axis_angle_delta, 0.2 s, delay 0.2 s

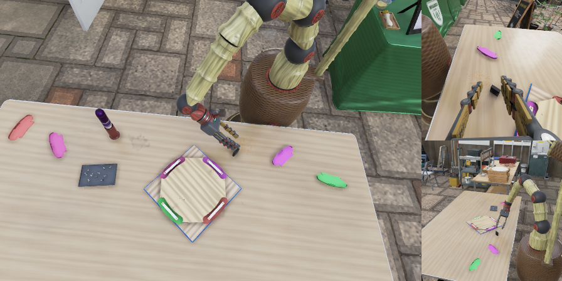R 405 -250 98, 16 76 -63, 99 -8 15, 48. Base. Camera 851 -392 959, -45 4 -89, -7 99 8

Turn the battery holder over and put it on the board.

position: -0.3 -0.6 -0.8; rotation: 0.67 0.00 -0.75 17.2
